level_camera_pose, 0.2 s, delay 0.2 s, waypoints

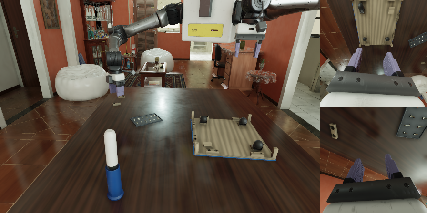R -228 331 984, 0 100 -1, 70 -1 -72, 56. L 321 98 745, 0 100 0, -96 0 29, 55. Base. Camera 466, 0 39 92, 100 -1 0
R443583496500600499570499428056 L580524436500600500404500529055 B500500500

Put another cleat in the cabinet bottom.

R442584507499600500534500406059 L580525436500600500404499529055
